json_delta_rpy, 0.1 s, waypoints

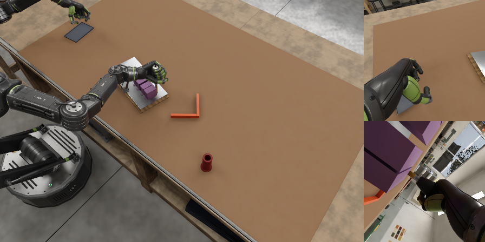R 565 -591 912, 21 -98 -7, 97 21 -8, 0, tips 35 63 103, 20 36 70, 5 35 70, -9 31 64, -22 31 60. L 590 32 887, -25 -47 -84, -97 6 25, 24, tips 17 -20 107, 16 -74 107, 7 -44 74, -10 -40 66, -21 -39 60. Base. Camera -36 -1171 1863, 42 35 -84, 64 -77 0

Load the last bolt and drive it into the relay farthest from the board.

{"right": {"position": {"x": -0.1, "y": 0.4, "z": -4.5}, "rotation": {"roll": -0.6, "pitch": 0.1, "yaw": -0.1}, "thumb": {"thumb_x": -1.1, "thumb_y": 2.4, "thumb_z": -1.2}, "index": {"index_x": 1.0, "index_y": 8.1, "index_z": -13.9}, "middle": {"middle_x": -0.2, "middle_y": 7.9, "middle_z": -11.6}, "ring": {"ring_x": -0.7, "ring_y": 9.9, "ring_z": -10.0}, "little": {"little_x": 1.5, "little_y": 9.1, "little_z": -9.8}}, "left": {"position": {"x": 0.8, "y": 0.5, "z": -0.7}, "grip": 0.26, "thumb": {"thumb_x": -0.1, "thumb_y": 0.1, "thumb_z": 0.2}, "index": {"index_x": -0.2, "index_y": 0.3, "index_z": 0.2}, "middle": {"middle_x": 0.0, "middle_y": 0.0, "middle_z": 0.1}, "ring": {"ring_x": 0.0, "ring_y": -0.5, "ring_z": -0.2}, "little": {"little_x": 0.1, "little_y": -0.2, "little_z": -0.3}}, "base": {"forward": 0.2, "left": 0.7, "turn_left": 0.0}}
